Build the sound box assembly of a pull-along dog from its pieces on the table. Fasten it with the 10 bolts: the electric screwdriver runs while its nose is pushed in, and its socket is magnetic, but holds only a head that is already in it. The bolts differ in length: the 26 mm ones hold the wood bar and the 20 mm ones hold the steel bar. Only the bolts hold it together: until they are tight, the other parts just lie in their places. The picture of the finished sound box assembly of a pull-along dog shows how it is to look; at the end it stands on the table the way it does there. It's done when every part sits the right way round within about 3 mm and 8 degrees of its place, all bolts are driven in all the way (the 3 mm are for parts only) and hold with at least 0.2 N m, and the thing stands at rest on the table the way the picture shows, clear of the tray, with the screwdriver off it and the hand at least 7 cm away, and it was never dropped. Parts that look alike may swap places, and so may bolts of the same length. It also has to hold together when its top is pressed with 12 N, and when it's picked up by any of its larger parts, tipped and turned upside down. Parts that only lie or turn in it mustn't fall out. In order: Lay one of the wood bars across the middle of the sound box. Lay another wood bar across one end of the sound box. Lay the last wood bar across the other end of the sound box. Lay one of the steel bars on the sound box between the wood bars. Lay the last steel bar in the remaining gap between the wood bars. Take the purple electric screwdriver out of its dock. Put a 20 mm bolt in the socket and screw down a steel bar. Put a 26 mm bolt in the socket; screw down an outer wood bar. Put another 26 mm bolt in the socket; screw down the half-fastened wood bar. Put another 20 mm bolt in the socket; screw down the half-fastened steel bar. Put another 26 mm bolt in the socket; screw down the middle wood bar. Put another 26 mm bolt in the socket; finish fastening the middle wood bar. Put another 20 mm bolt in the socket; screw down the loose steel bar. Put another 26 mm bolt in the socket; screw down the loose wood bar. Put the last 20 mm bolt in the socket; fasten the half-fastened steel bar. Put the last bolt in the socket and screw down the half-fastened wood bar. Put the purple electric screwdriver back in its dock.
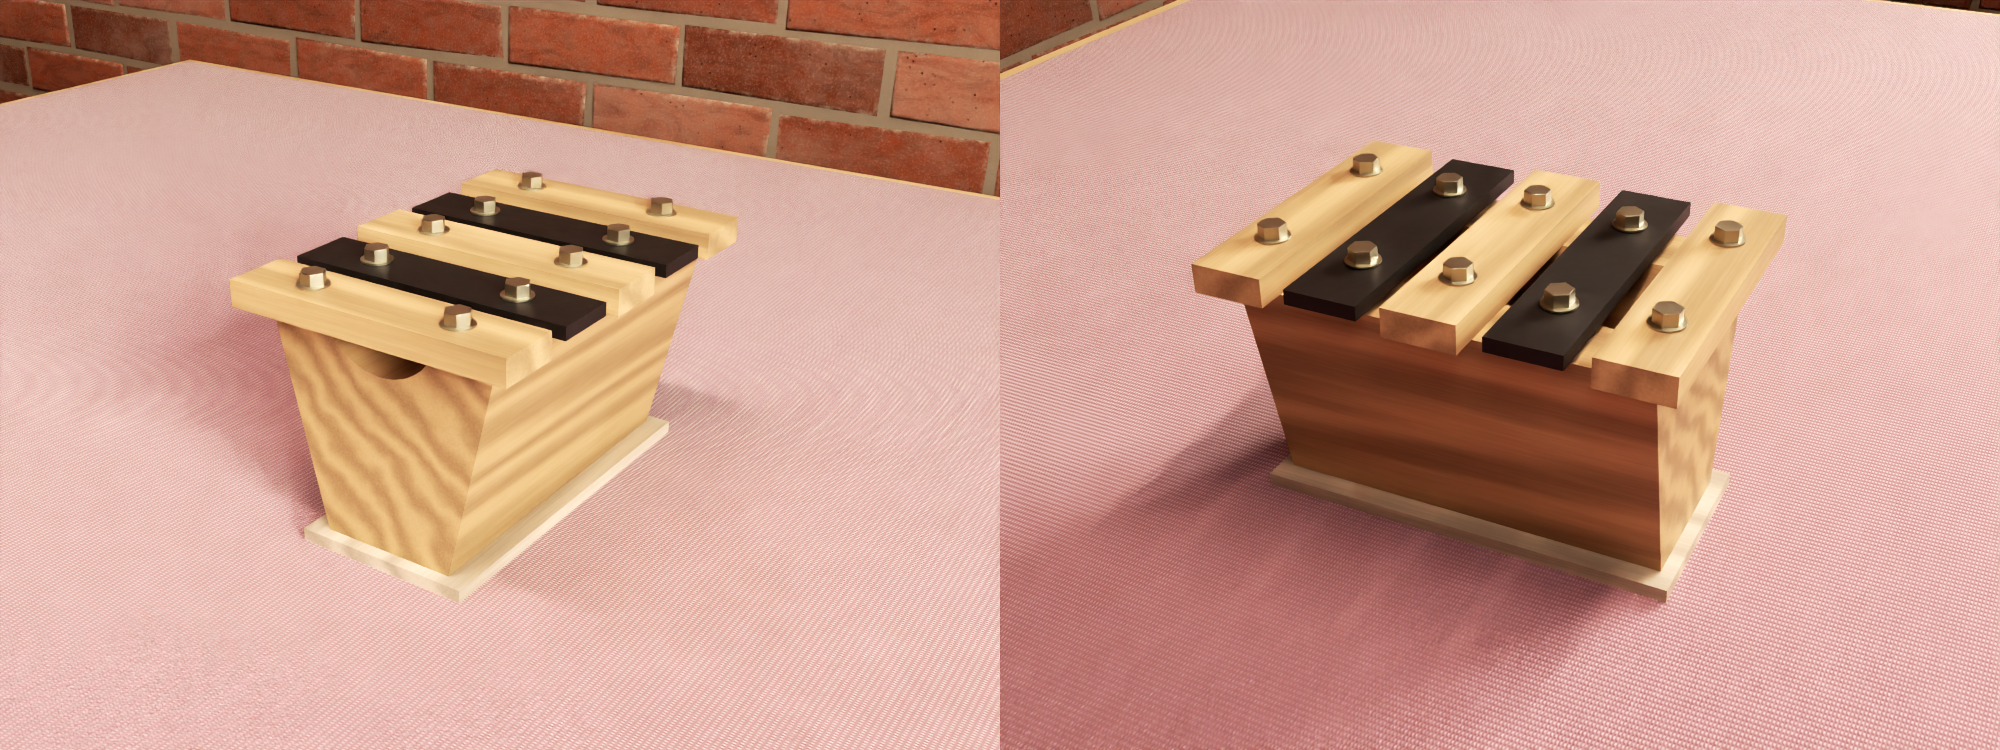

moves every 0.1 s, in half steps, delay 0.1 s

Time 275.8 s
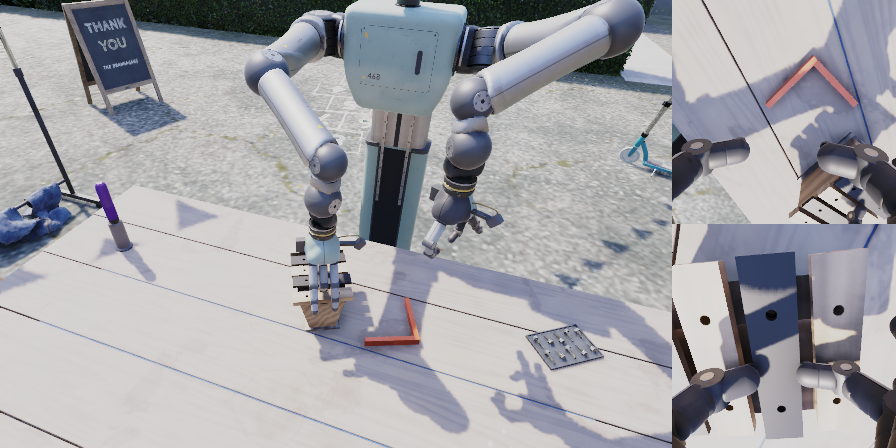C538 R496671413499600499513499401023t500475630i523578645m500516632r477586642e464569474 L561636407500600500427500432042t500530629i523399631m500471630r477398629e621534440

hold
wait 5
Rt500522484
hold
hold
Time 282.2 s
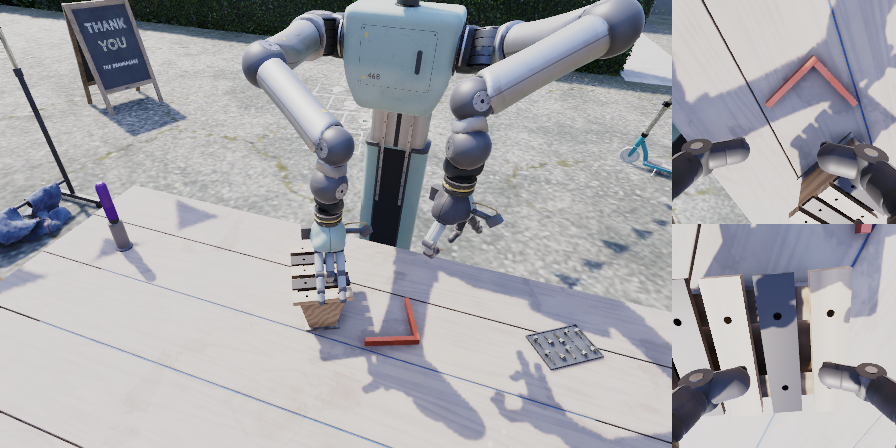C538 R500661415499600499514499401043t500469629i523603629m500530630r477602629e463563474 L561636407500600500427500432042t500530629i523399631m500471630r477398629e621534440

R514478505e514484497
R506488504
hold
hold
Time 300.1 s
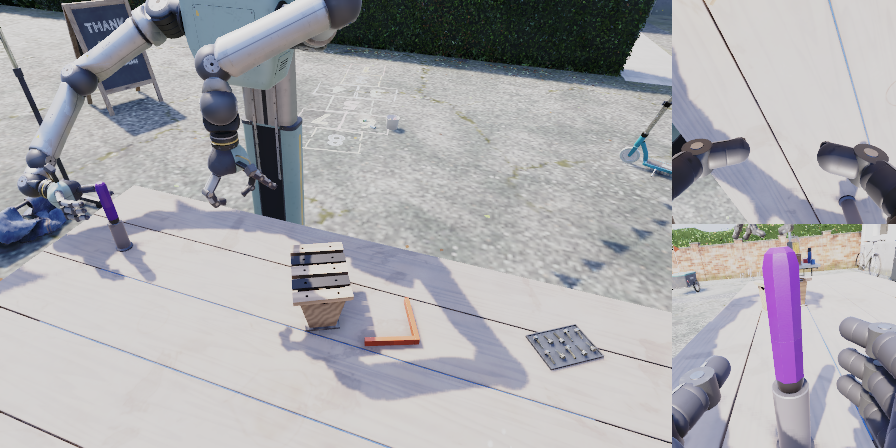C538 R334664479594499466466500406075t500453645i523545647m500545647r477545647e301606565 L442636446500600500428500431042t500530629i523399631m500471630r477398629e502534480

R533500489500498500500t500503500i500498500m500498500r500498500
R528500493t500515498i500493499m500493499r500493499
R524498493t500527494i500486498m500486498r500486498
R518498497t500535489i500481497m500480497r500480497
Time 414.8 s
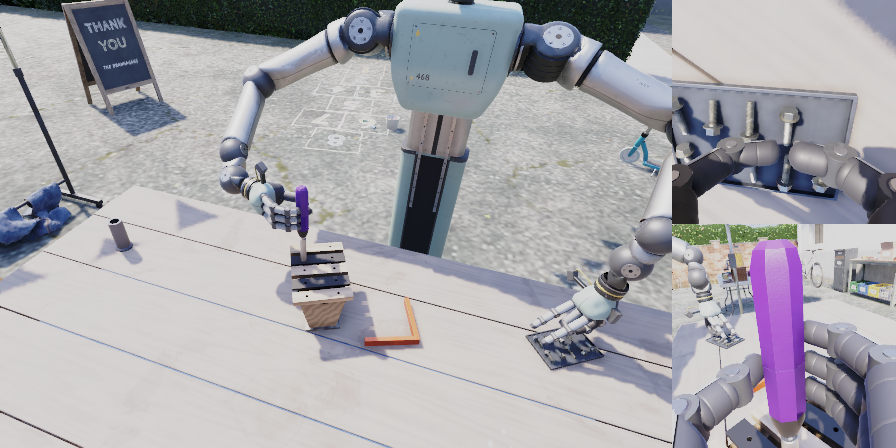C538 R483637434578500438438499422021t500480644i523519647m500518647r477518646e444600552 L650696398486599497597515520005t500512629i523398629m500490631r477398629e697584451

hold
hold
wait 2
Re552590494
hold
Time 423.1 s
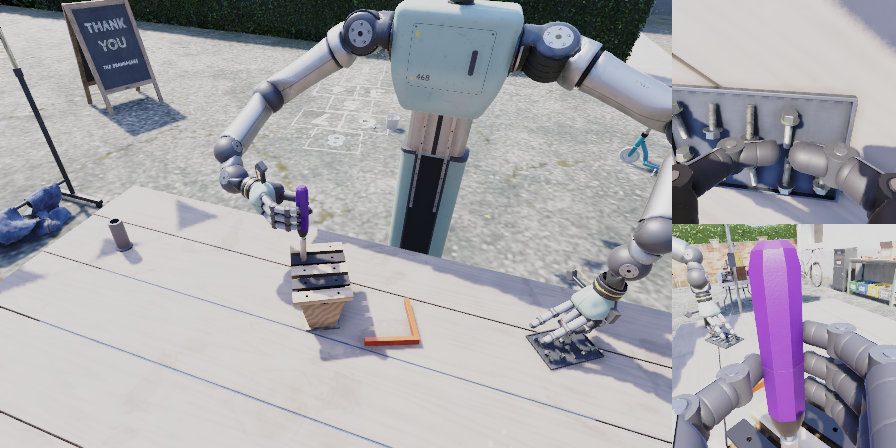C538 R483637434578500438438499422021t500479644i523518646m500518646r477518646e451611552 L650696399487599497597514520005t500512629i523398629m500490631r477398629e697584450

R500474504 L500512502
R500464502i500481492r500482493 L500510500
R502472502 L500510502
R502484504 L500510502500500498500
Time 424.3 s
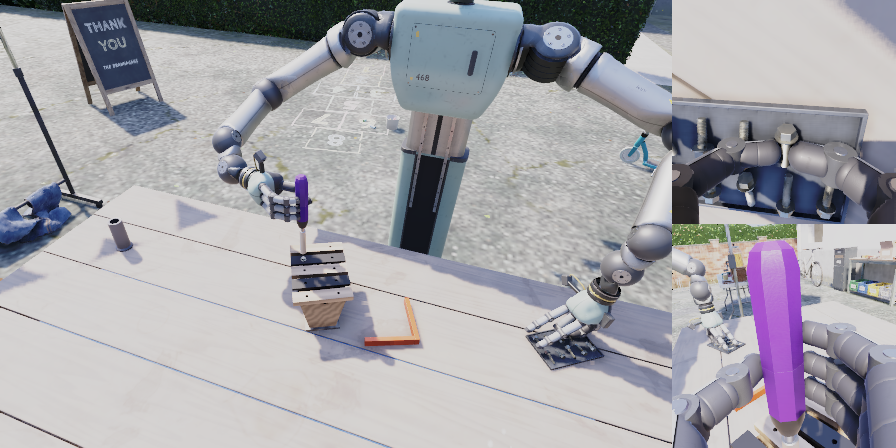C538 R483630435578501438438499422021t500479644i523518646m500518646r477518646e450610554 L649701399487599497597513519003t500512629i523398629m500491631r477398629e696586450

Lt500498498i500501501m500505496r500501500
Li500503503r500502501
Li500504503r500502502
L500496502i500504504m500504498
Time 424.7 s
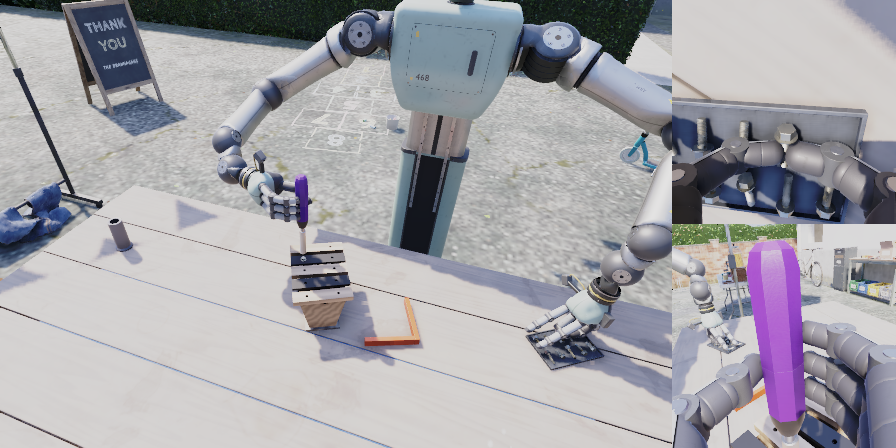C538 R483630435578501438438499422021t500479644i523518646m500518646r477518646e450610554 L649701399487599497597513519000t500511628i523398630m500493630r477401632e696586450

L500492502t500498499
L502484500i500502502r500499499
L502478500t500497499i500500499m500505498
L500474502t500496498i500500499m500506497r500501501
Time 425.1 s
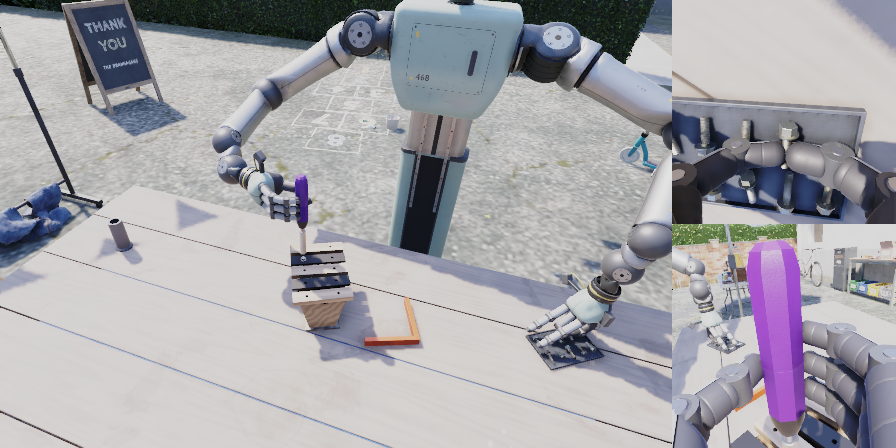C538 R483630435578501438438499422021t500479644i523518646m500518646r477518646e450610554 L649699399487599497597513519000t500511628i523402633m500493630r477401632e696586450

L496472504i500499499r500502501
L498474504t500495498m500508496r500502502
L502478502t500494497i500498498m500508495r500502501
L504486502m500509495r500503502
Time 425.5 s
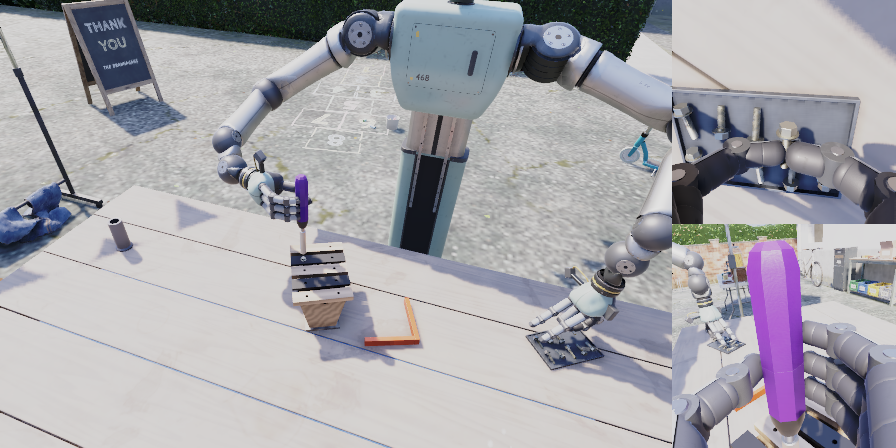C538 R483630435578501438438499422021t500479644i523518646m500518646r477518646e450610554 L649694400487599497597513519000t500510628i523405636m500493630r477403634e698583451

Lt500493496m500511493
Li500497498r500504503
Lm500512492
Lt500492495m500513492r500503502
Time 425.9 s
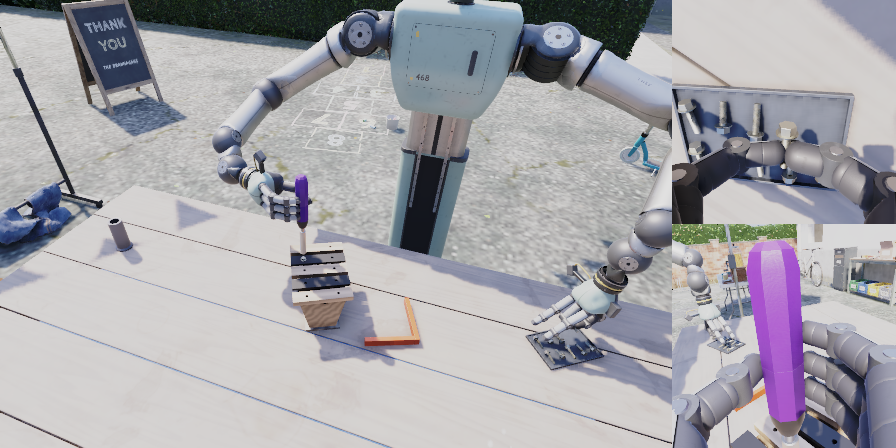C538 R483630435578501438438499422021t500479644i523518646m500518646r477518646e450610554 L649692400487599497597513519000t500510628i523406637m500493630r477407636e699583451

Li500499499m500514491r500502502
Lt500491495r500502501
Lt500491494m500515490
Lt500490494i500499499r500499499
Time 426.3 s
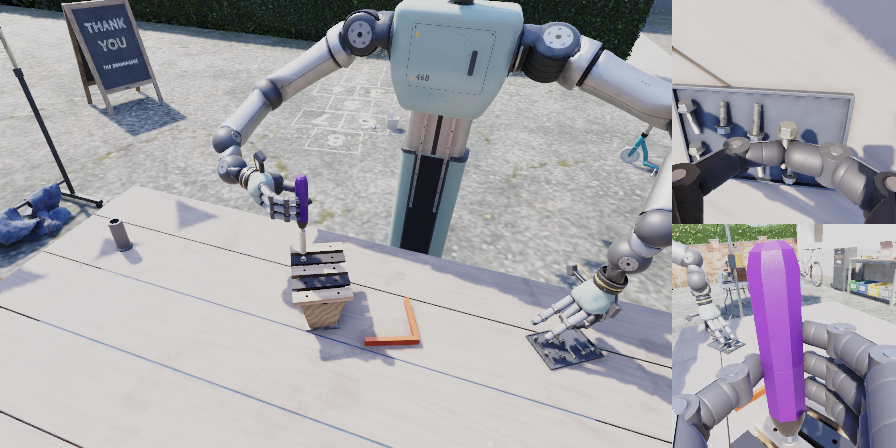C538 R483630435578501438438499422021t500479644i523518646m500518646r477518646e450610554 L649692400487599497597513519000t500510629i523407637m500493631r477410639e699583451

Lm500516489r500502501
Lt500490493m500517488
Lt500489492i500498498m500518487
Lr500502501
Lt500488492i500498498m500519486r500502501
Lm500520486r500502501
Lt500488491m500520485r500502501
Lt500487491i500496497m500521484r500502501
Lm500522483r500502501
Lt500486490i500497498r500502501
Lm500523482r500502501
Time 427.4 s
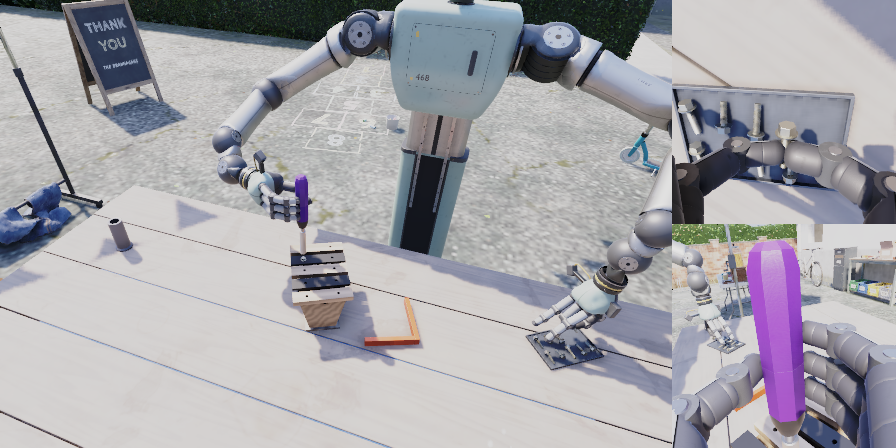C538 R483630435578501438438499422021t500479644i523518646m500518646r477518646e450610554 L649692400487599497597513519000t500509628i523411640m500493631r477415641e699583451

Lm500523481r500502502
Lt500485489m500524481r500502502
Li500499499m500524480r500502501
Lt500484488m500525479
Lr500502500
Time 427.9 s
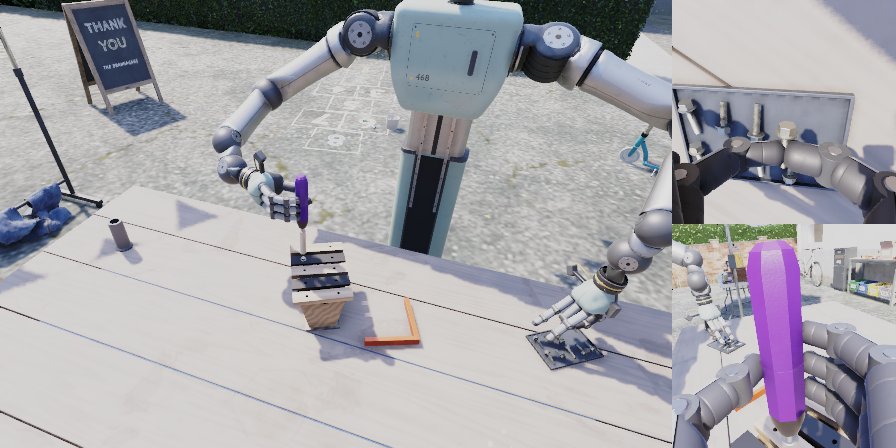C538 R483630435578501438438499422021t500479644i523518646m500518646r477518646e450610554 L649692400487599497597513519000t500509628i523412640m500493631r477418643e699583451

L500498502m500526478r500502501
Lt500483487i500497498m500527477r500502501
Lr500502501
Li500497498m500527476r500502501
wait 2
Li500498499
hold
Lr500501500
hold
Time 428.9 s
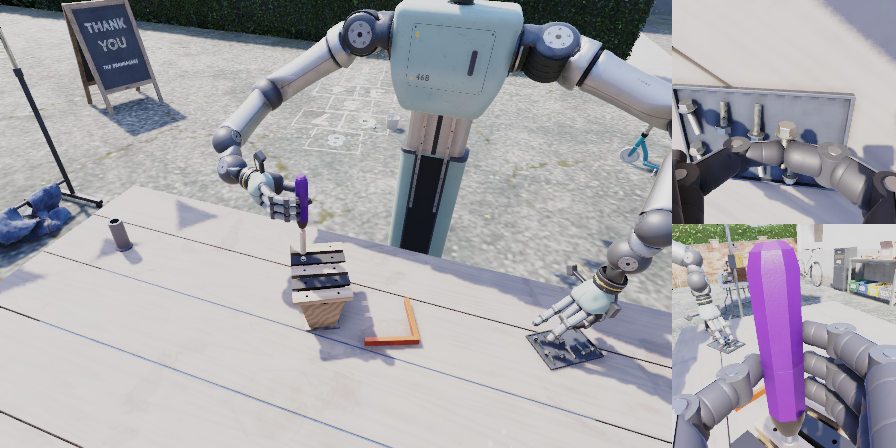C538 R483630435578501438438499422021t500479644i523518646m500518646r477518646e450610554 L649692400487599497597513519000t500509628i523412641m500493631r477422645e699583451

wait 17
Rm500482493
hold
hold
hold
hold
hold
hold
hold
hold
hold
hold
hold
hold
hold
hold
hold
R506496502 L498498502500498502500
R520492499t500529487 L488494503498490508500
R538486492 L474490505497482516500
R557480485 L458486506497472524500
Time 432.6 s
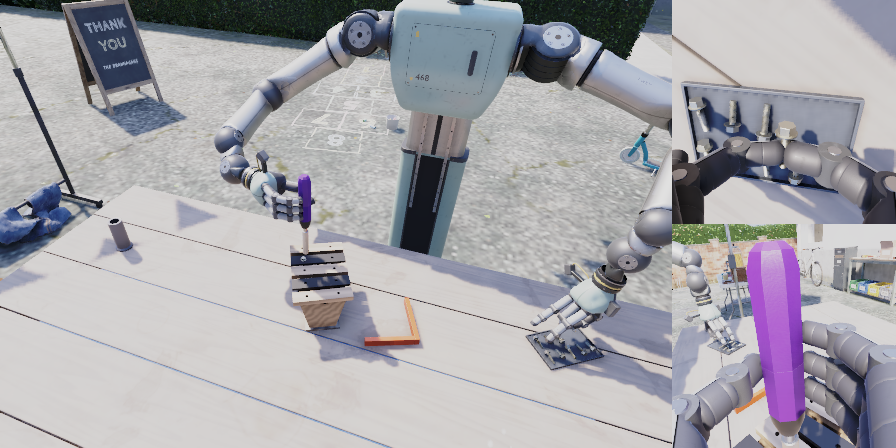C538 R486629434578501438438500422021t500479645i523518646m500518646r477518646e451611554 L647692400484599495596517524000t500509628i523411640m500493631r477423645e699582452

R571476477t500530486 L444484506495462532500
R581472472500502500500 L436482507496456538500
R587474472 L434480507500456540500
R591480474 L432478507502458542500
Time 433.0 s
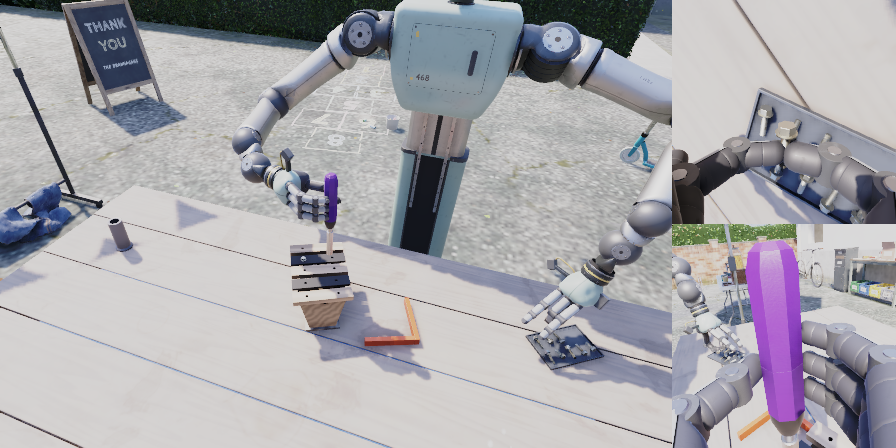C538 R502625428578501437437500422021t500479645i523518646m500518646r477518646e455616551 L634688401463592486578539549000t500509628i523411640m500493631r477423645e703581457

R591486474 L434480509504458544500
R593490472 L434482507506460546500
R595494472500502500500 L436482505508462546500
R595494472 L434482507512464547500e496518504
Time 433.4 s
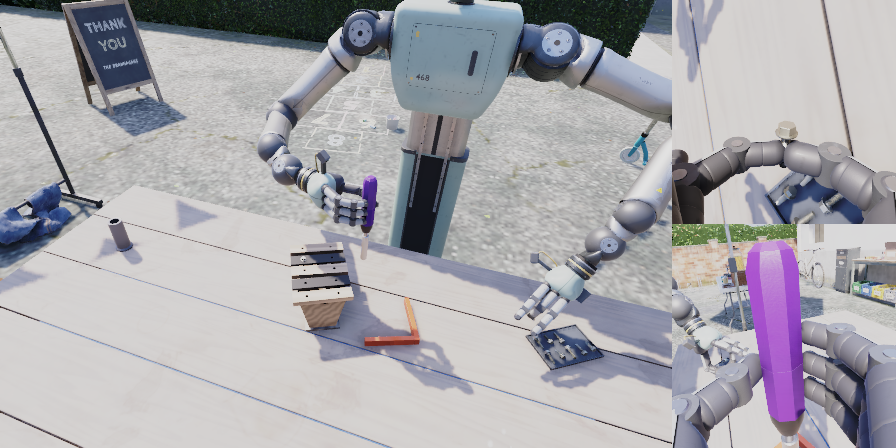C538 R522622422578501437437500422021t500479645i523517646m500518646r477518646e461624545 L619684401442577475544556570000t500509628i523411640m500493631r477423645e706582461

R595494474 L432482509514466549500
R591494478 L432482507516468551500
R593496478 L432482507518472551500
R593496476 L432480507518474553500
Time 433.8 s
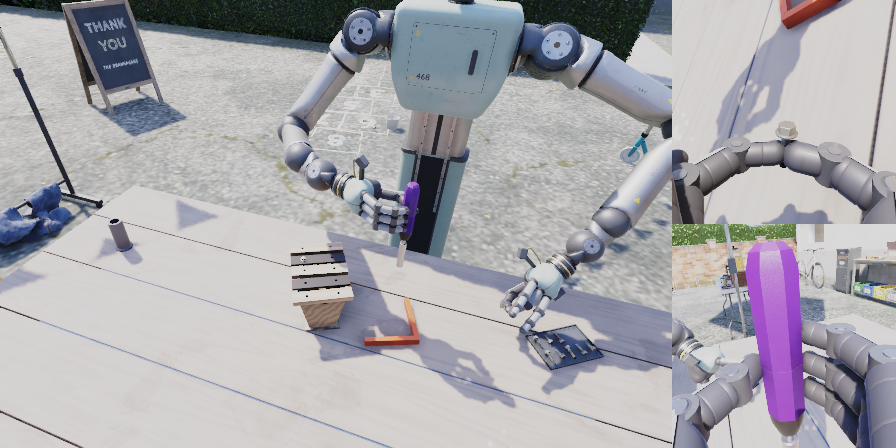C538 R542622415577501436436500423021t500479645i523517646m500518646r477518646e471631536 L604680402425556466503555583000t500509628i523411640m500493631r477423645e704588462

R591498474500502500500e548524454 L430482509520476553500
R589498472 L427484511522480553500
R583500474 L427482511522484553500
R569508479 L434482507522488551500e458568506
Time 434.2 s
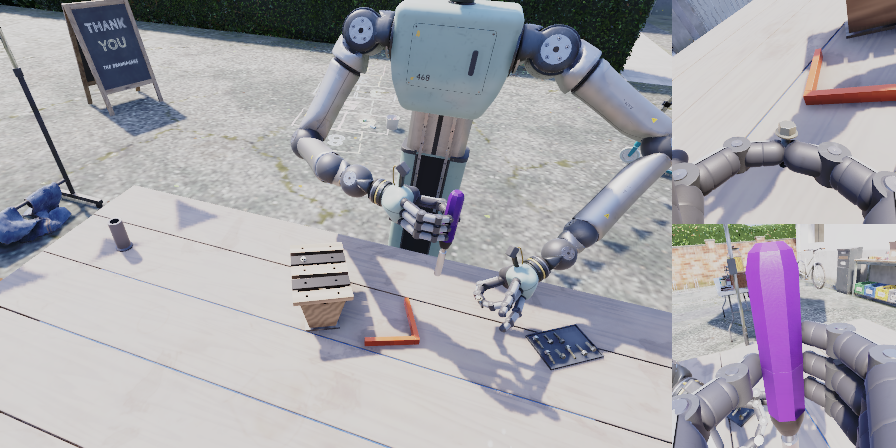C538 R563622409577501436436500423021t500479645i523517646m500518646r477518646e482637526 L588676403414530459471536589000t500509628i523411640m500493631r477423645e699601464

R553514486 L438484505522490549500
R528516493 L448486504518492541500
R512514499 L460490504513496531500
R504512504 L474490503507498520500
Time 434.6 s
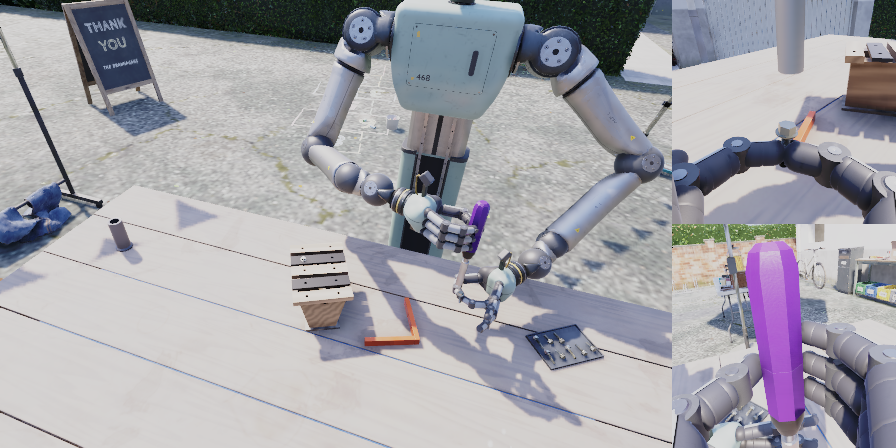C538 R572625405577501436436500423021t500479645i523517646m500518646r477518646e490639521 L576672404410506456457509590000t500509628i523411640m500493631r477423645e690614466

L488494501504498510500
R500500504 L496496502
hold
hold
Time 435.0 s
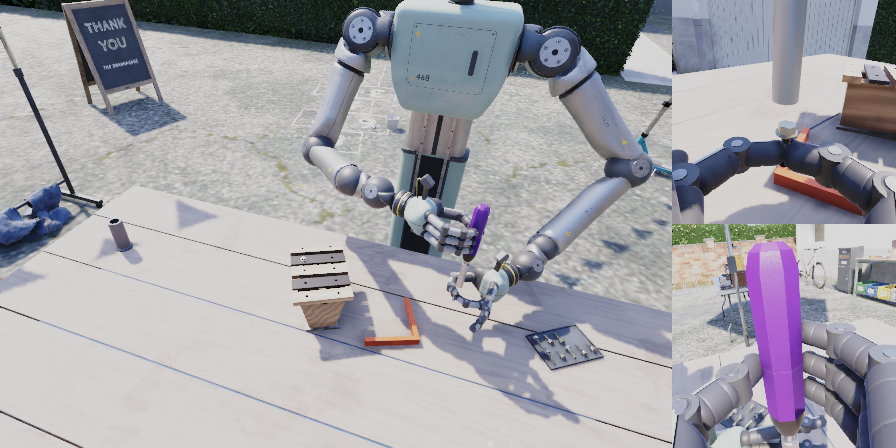C538 R573627405577501436436500423021t500479645i523517646m500518646r477518646e490640521 L573671404410501456456504590000t500509628i523411640m500493631r477423645e687619467

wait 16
Rr500482492
hold
hold
Rt500531485i500482493r500482493
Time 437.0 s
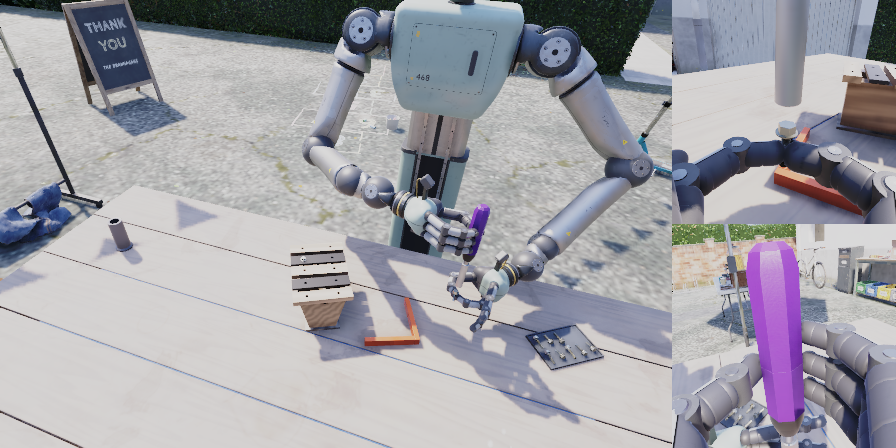C538 R573627405577501436436500423021t500479645i523517646m500517646r477517646e490640521 L573671404410501456456504590000t500509628i523411640m500493631r477423645e687619467

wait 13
R498498502
R496504502
R496508504
R496510504
R496508504
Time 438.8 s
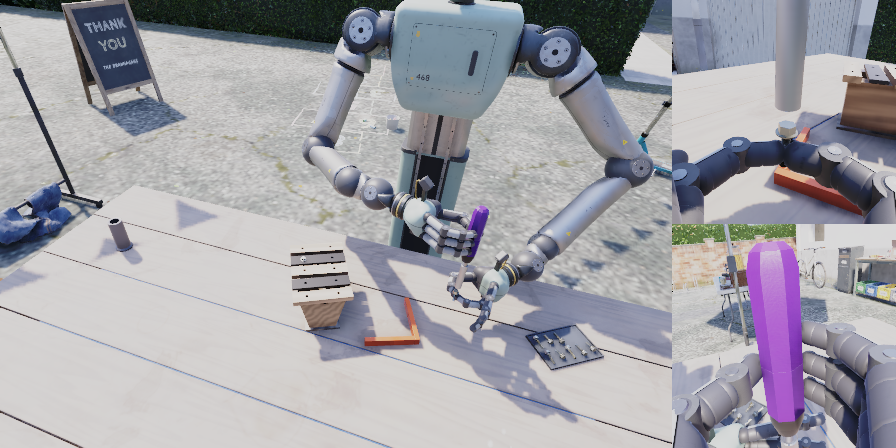C538 R573628405577501436436500423021t500479645i523517646m500517646r477517646e490640521 L573671404410501456456504590000t500509628i523411640m500493631r477423645e687619467

R496508504
R498506504
R500504502500498500500
hold
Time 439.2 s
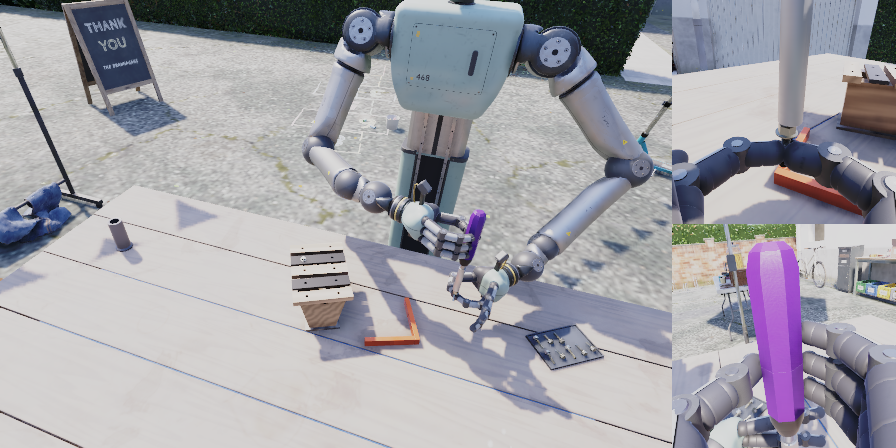C538 R572630406577501436436500423021t500479645i523517646m500517646r477517646e490640522 L573671404410502456456504590000t500509628i523411640m500493631r477423645e687619467

R500498502
R500500504
hold
R498500506
R496500504
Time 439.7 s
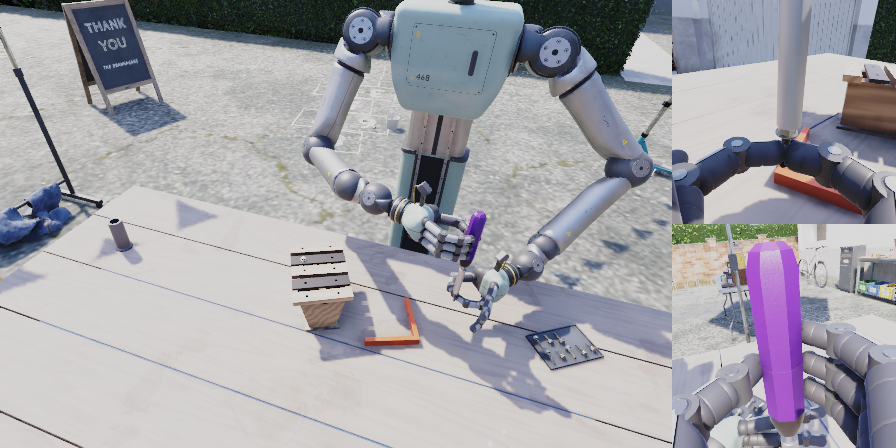C538 R572631405577501436436500423021t500479645i523517646m500517646r477517646e490640522 L573672404410502456456504590000t500509628i523411640m500493631r477423645e687619467

R496500502500498500500 L498496502
R496500500500490500500 Lt500483486
R498498500
R500498500500504500500
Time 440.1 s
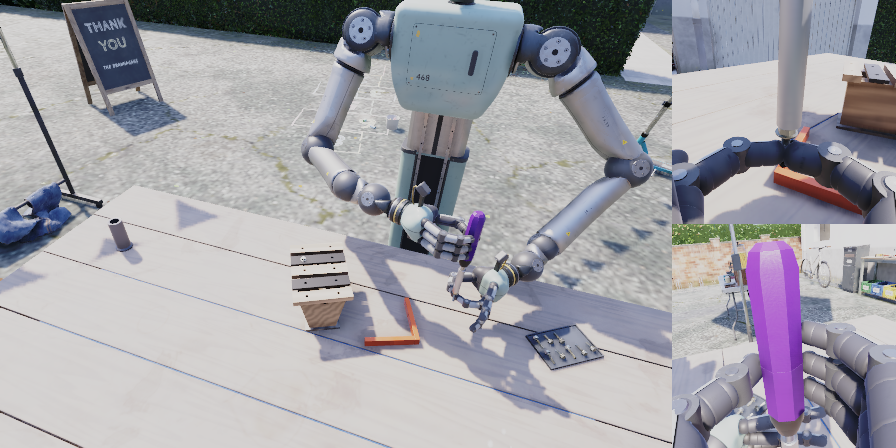C538 R572631406579501439439500421021t500479645i523517646m500517646r477517646e489639520 L573672404410502456456504590000t500509628i523411640m500493631r477423645e687619467

R504496504498512500500i500483493
R504494508498516500500r500482493
R502496508
R498498504500498498500
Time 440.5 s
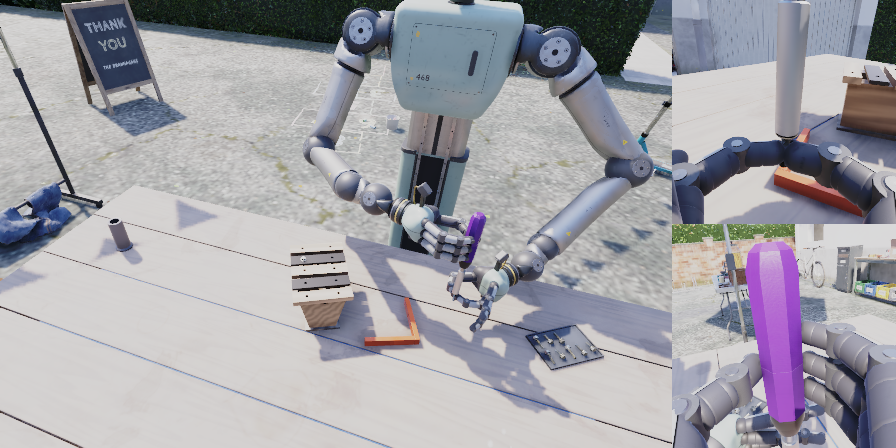C538 R572632405575501434434499425021t500479645i523517646m500517646r477518646e491641523 L573671404410501456456504590000t500509628i523411640m500493631r477423645e687619467

R496500500500492498500
R496500500500494500500
R498500502
hold
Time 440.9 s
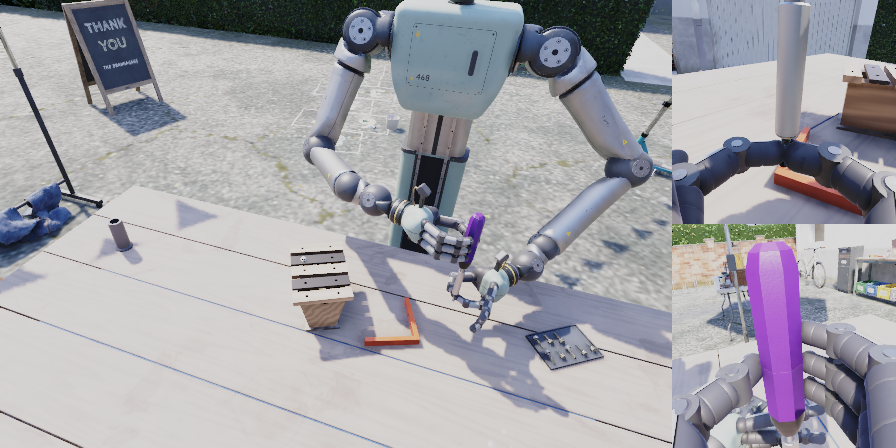C538 R572632405577501436436500423021t500479645i523517646m500517646r477518646e491640522 L573672404410502456456504590000t500509628i523411640m500493631r477423645e687619467

hold
hold
hold
Re548518506
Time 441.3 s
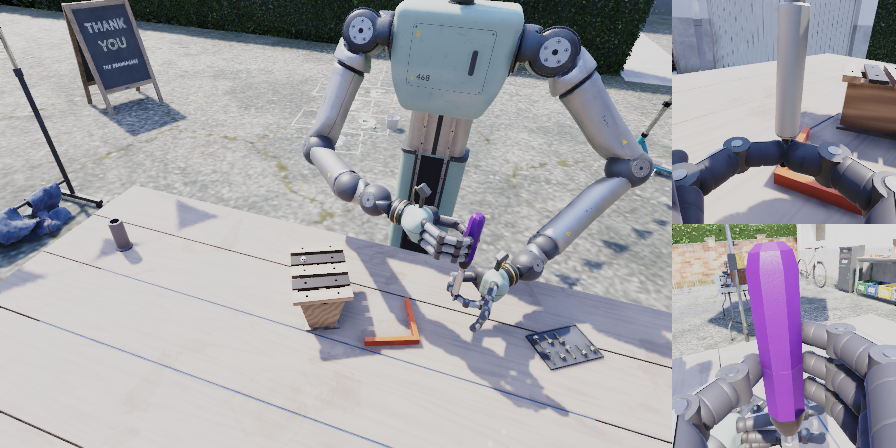C538 R572632406577501436436500423021t500479645i523517646m500517646r477518646e491640522 L573671404410501456456504590000t500509628i523411640m500493631r477423645e687619467

hold
hold
hold
hold
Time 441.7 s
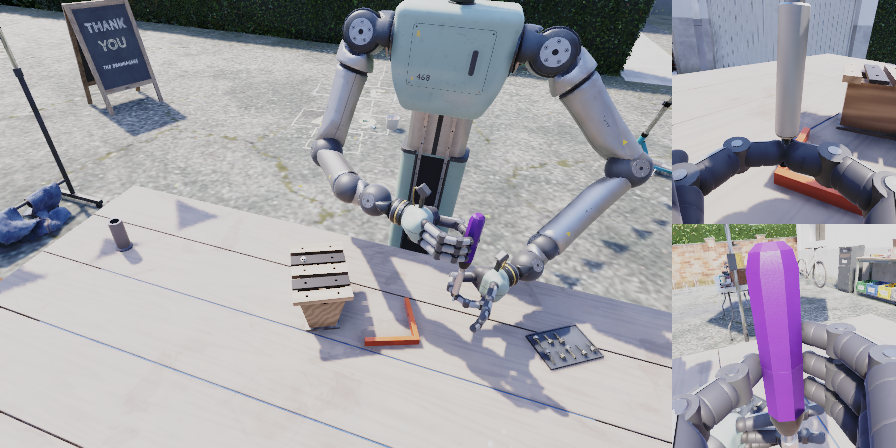C538 R572632405577501436436500423021t500479645i523517646m500517646r477518646e497642523 L573671404410501456456504590000t500509628i523411640m500493631r477423645e687619467

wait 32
Rm500483494
hold
hold
hold
hold
hold
hold
hold
hold
hold
hold
Lt500486489m500523482
Lt500494496m500510494
Lt500501500m500501500
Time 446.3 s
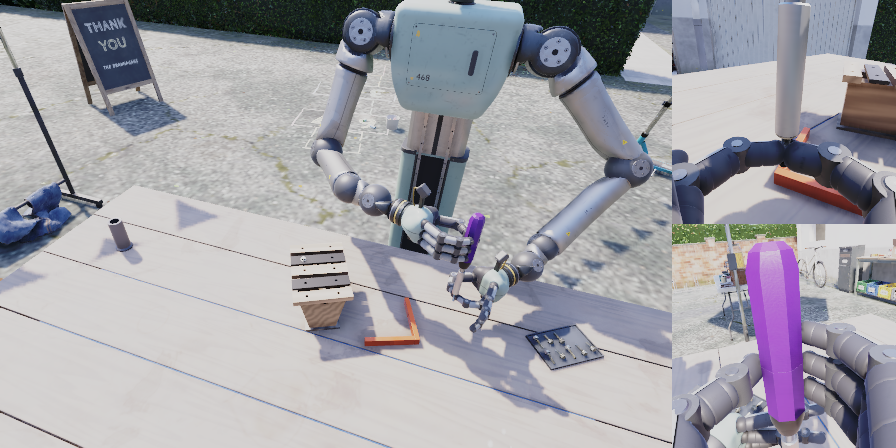C538 R572632405577501436436500423021t500479645i523517646m500517646r477518646e497642523 L573671404410501456456504590000t500509628i523411640m500493631r477423645e687619467

Lm500499500
Lt500501500
Rt500531484i500484494 Lt500501500m500498500
Lt500503500i500498499m500496500r500497499
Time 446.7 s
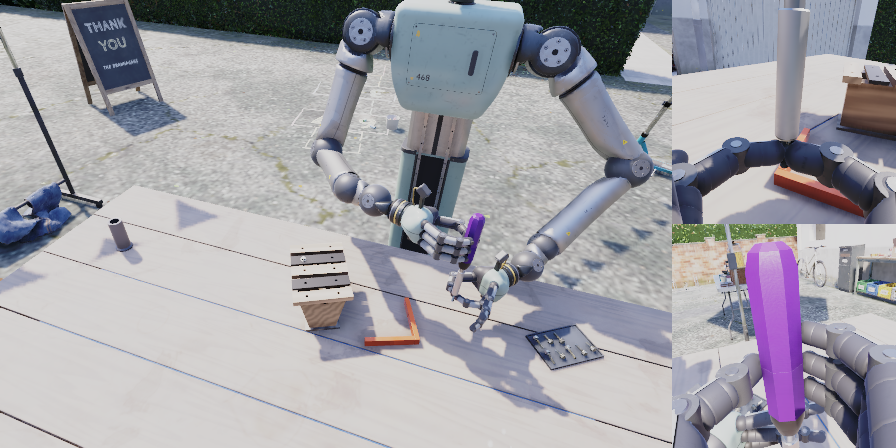C538 R572632405577501436436500423021t500479645i523517646m500517646r477518646e497642523 L573671404410501456456504590000t500510629i523411640m500493631r477423645e687619467

Lt500508500i500495496m500493500r500491496
R500496502500500498500 Li500491493m500493500r500484491
Ri500483493m500483493 Lt500505500r500484490
Lt500502500r500485490
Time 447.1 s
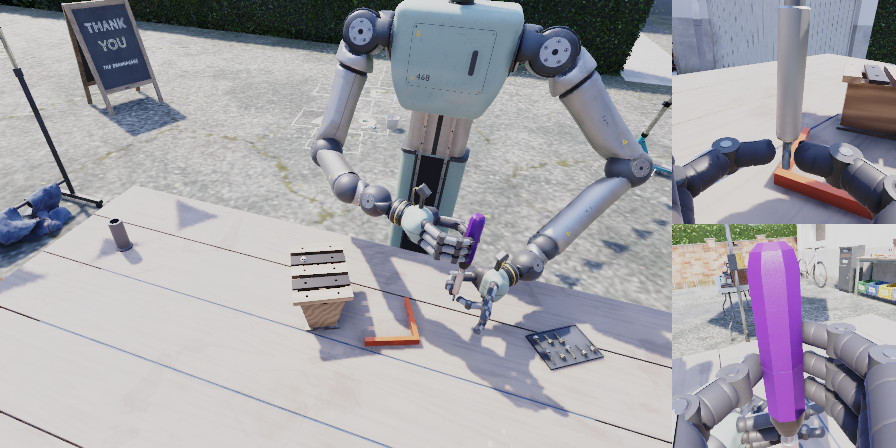C538 R572632405577501436436500423021t500479645i523518646m500518646r477518646e497642523 L573671404410501456456504590013t500516629i523408638m500486631r477411639e687619467

R498496504 Lr500490493
Lr500494495
Li500496497
Lr500499498
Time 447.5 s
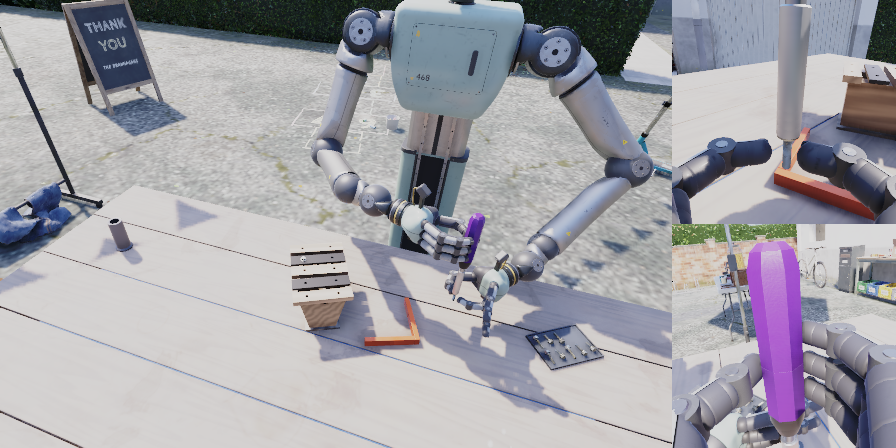C538 R572632405577501436436500423021t500479645i523518646m500518646r477518646e497642523 L573671404410501456456504590015t500518629i523405636m500485631r477399631e687619467

L500498504i500496497
L504498504i500496496r500498498
L512498509i500496496
R498496504 L519500513498500496500t500499500i500496496m500502499r500496496
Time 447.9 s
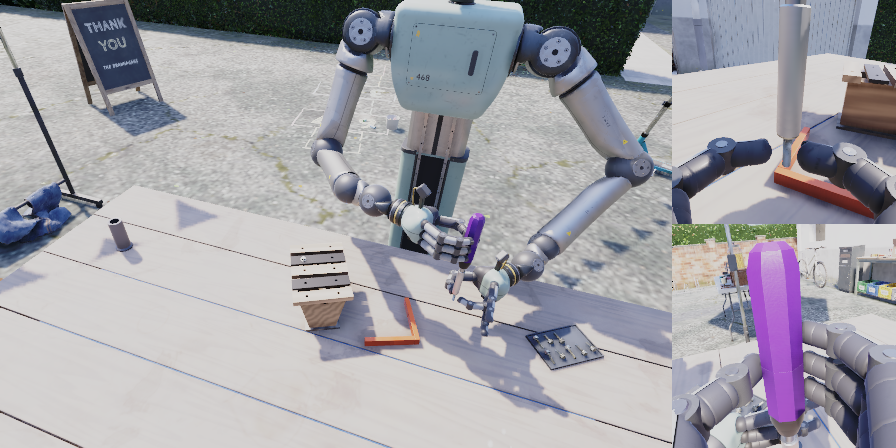C538 R572632405577501436436500423021t500479645i523518646m500518646r477518646e497642523 L574671404410501456456504590015t500518629i523402633m500485631r477402633e687618467

R490492508 L532500511494502490500t500495500m500505499
R477486513 L544502508491504482500m500505500
R459476520 L554506502482506465500t500501500m500501500
R439466527 L562510499474510451500t500497498i500496497m500505497r500496497e543426478
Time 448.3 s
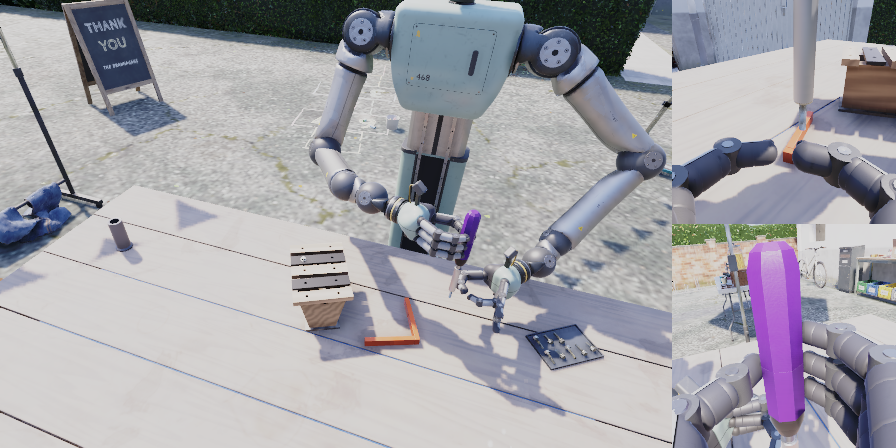C538 R569630407577501436436500423021t500479645i523518646m500518646r477518646e495642525 L582672406410509457458513590008t500514629i523402633m500489630r477402633e692613468

R424458535 L564514495469516441500t500493496i500499499m500512493r500499499
R414454540 L567518489467520434500t500489494i500503503m500516490r500503502
R410456542500498500500 L569518489467526434500t500491496i500506505m500512494r500507505
R410460540 L568518491469532437500t500502503i500496496m500493505r500495496
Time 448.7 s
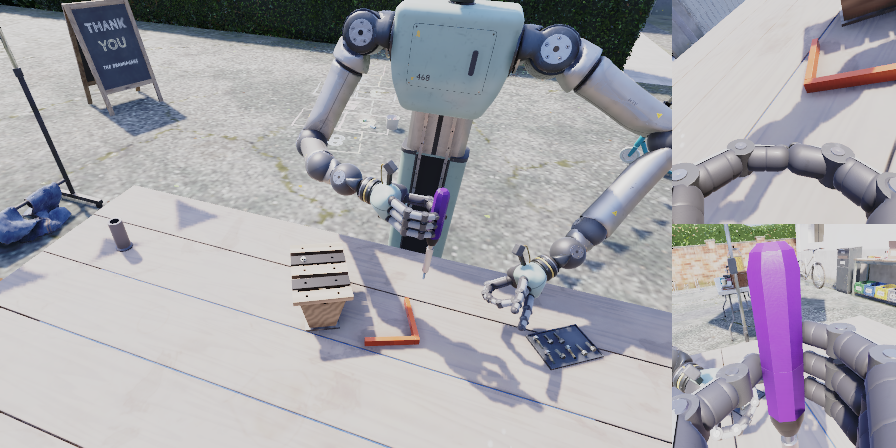C538 R552622414577501436436500423021t500479645i523518646m500518646r477518646e485639531 L597677404416539462484549586000t500510626i523403634m500496626r477403634e701597464

R406472544 L569518487471536437500
R406486546 L567520487475540437500i500496497
R402492548 L567520487477546439500
R400494546 L567520489481548443500i500496496
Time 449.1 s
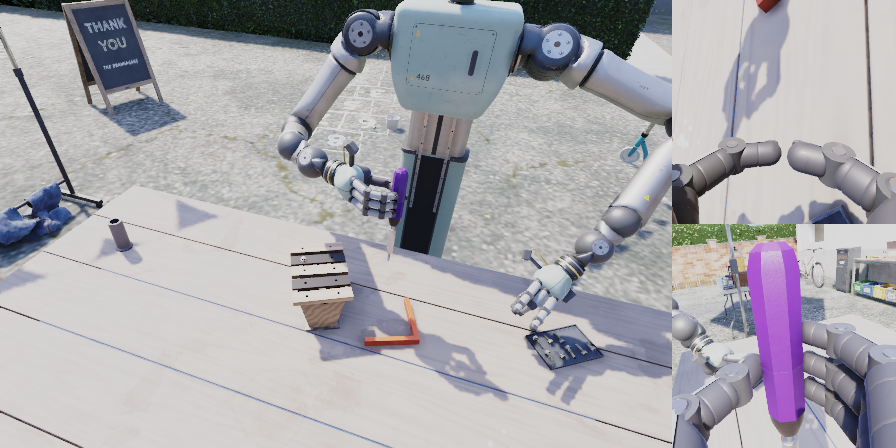C538 R532617424577501437437500423021t500479645i523518646m500518646r477518646e473633541 L612682401432568472534562570004t500512629i523401632m500490630r477398630e705585462

R398496544 L567522489485552443500i500497497
R400498540 L564522491488554445500
R400502542 L565520487492558448500
R398508544 L563520483498560450500e458504448
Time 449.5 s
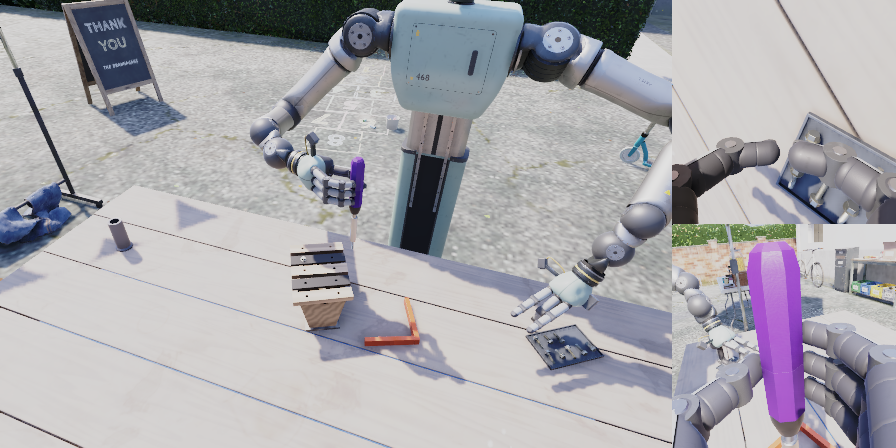C538 R510617433577501437437500423021t500479645i523518646m500518646r477518646e464626553 L628688399456589485579546541005t500512629i523398629m500490631r477397629e703583457

R398514544 L557522483502556456500
R400518542 L547522486502548464500
R416520538500498500500 L534524494503534474500
R434520533 L520522499503520484500
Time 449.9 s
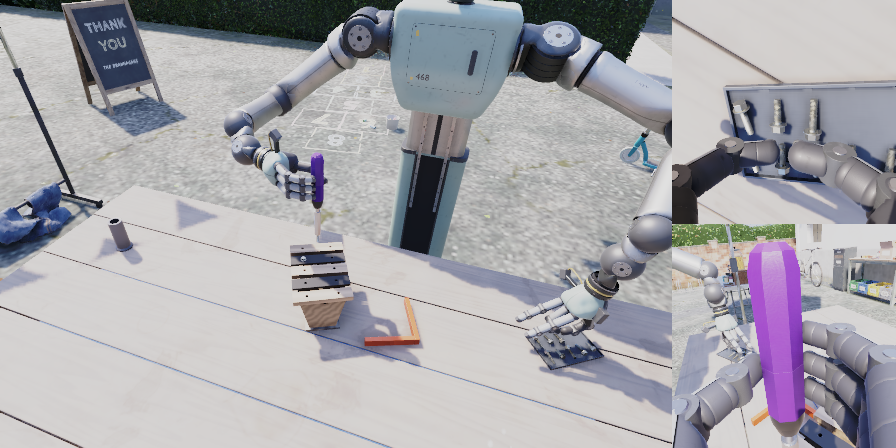C538 R489620442577501437437500423021t500479645i523518646m500518646r477518646e457617561 L640693395481598498598519505005t500512629i523398629m500490631r477397629e695584448

R459522522 L510516502502510492500
R477520511 L502508502
R492514504
R498508500
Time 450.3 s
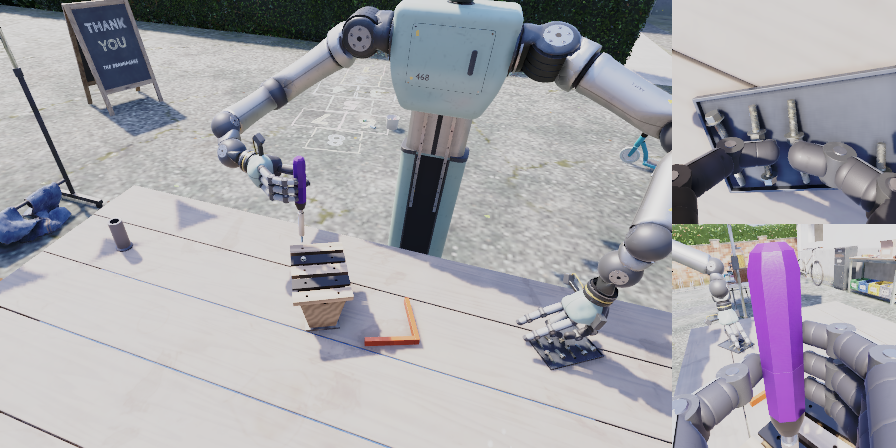C538 R481625446578501437437500422021t500479645i523518646m500518646r477518646e454612563 L642696395486599500599514498005t500512629i523398629m500490631r477397629e691586445

hold
hold
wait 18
R502500502
R504506500
